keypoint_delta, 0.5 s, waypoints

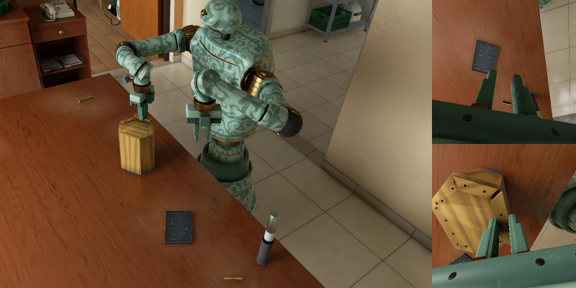R -214 909 1301, 0 100 -1, 38 0 93, 16. L 23 791 1031, 0 100 0, 99 0 13, 24. Base. Camera 1133, 6 62 78, 100 -9 0

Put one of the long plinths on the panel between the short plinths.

R500507498503500508498499495 L501500499 B500500500
